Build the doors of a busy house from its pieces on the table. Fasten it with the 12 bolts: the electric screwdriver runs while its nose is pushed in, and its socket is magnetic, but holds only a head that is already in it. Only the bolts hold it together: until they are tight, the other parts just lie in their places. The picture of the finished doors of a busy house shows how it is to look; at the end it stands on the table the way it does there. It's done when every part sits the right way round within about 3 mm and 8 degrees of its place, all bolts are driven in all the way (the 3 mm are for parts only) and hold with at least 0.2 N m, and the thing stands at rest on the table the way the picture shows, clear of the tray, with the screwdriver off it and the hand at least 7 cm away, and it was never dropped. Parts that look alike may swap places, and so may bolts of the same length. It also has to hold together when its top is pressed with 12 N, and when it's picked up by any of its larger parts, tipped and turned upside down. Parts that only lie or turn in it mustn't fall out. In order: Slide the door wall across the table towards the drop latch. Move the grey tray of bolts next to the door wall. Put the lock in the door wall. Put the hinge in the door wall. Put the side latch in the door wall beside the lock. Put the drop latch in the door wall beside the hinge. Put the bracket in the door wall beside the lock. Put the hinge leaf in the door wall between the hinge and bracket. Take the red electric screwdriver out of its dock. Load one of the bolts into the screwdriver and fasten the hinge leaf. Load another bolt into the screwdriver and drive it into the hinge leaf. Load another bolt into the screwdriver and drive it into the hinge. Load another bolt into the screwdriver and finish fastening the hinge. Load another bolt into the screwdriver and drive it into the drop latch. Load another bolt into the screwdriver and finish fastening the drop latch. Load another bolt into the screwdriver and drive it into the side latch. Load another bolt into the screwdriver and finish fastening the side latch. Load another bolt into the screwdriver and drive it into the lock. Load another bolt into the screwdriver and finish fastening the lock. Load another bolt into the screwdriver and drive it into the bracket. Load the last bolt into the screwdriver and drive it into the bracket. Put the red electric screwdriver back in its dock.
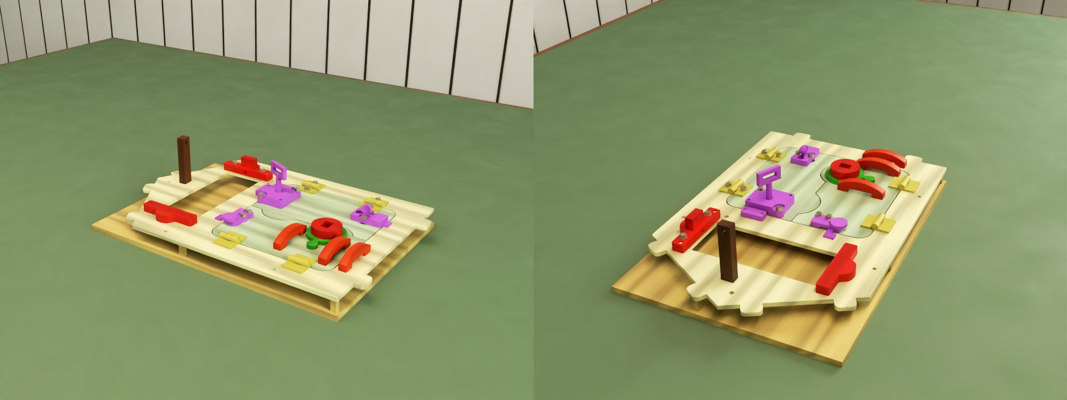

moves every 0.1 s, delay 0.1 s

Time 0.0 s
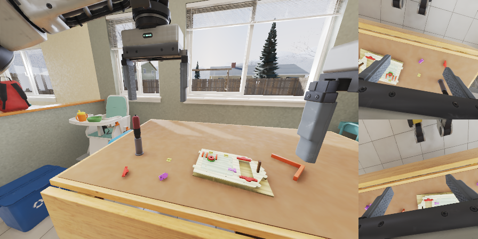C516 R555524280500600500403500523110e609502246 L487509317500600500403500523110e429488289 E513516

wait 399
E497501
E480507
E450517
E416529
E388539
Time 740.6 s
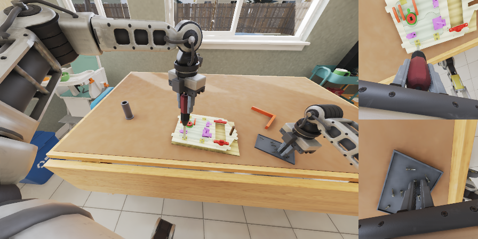C542 R611615321500600500505500400011e609565249 L505567336501600500571499430034e434510319 E520542

L500500500
L500501499
L500502499500500501500
L500502500
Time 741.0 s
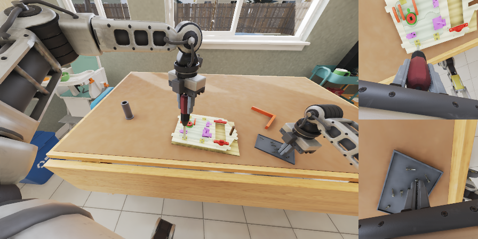C542 R611615321500600500505500400001e609565249 L505567336501600501571500430034e434510319 E520542

L500502500
L500503500
L500505500
L499505500
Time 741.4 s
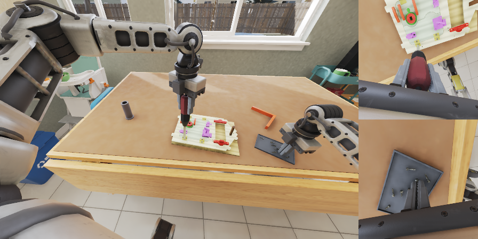C542 R611615321500600500505500400002e608565249 L505568336501600501571500430034e435510319 E520542

L499505500
L500505500
L500505500
hold
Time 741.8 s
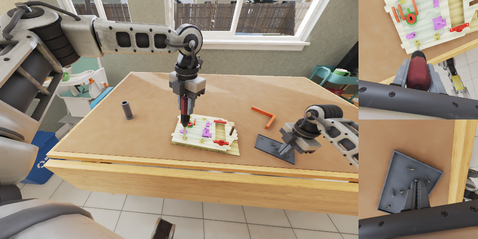C542 R611615322500600501505501400002e608565249 L505568336501600501571500430034e435511320 E520542

hold
hold
hold
hold
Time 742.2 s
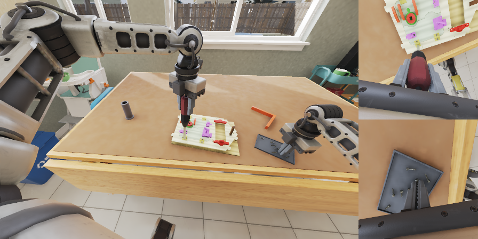C542 R611615322500600501505501400002e609565249 L505569336501600501571500430034e435511320 E520542

hold
hold
hold
hold
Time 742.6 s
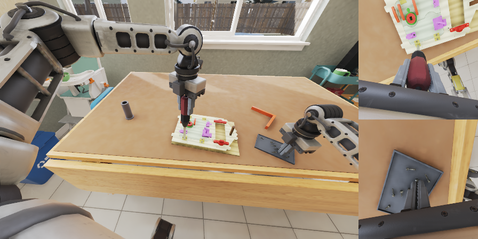C542 R611615322500600500505501400002e609565249 L505569336501600501571500430034e435511320 E520542

hold
hold
hold
hold
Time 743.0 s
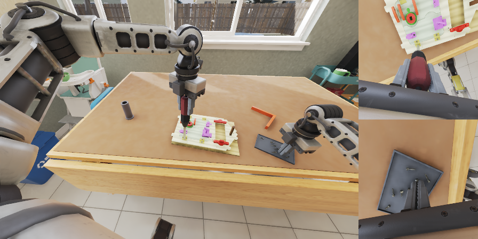C542 R611615322500600500505500400002e608565249 L505569336501600501571500430034e435511320 E520542

hold
hold
hold
hold
